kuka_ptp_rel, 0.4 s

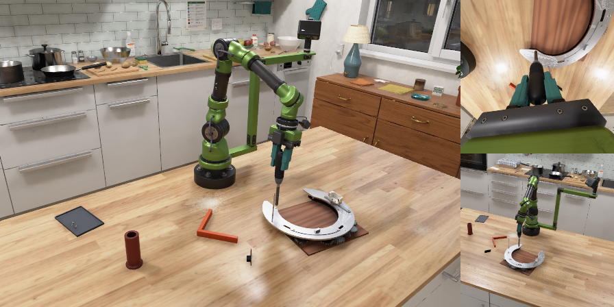R joints -31 3 -24 112 -29 77 70, 339 14 204, 2 -14 -99, 99 15 0, 30. Camera 1101 -796 747, -71 56 -42, 61 79 3

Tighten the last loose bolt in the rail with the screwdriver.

PTP_REL {A1 0.15, A2 0.57, A3 0.03, A4 0.93, A5 0.80, A6 -1.81, A7 0.63}
GRIP(0.0)
